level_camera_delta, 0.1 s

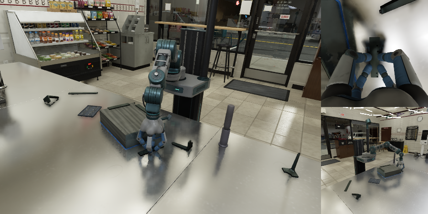R -13 580 819, -1 100 0, -15 0 -99, 29, tips 0 -23 156, 24 0 156, 0 24 156, -23 0 156. Base. Camera 1358, 2 41 91, 100 -5 0

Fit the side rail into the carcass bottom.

R499502500500500500484t500511495i482500491m500482491r517500491 B500500500
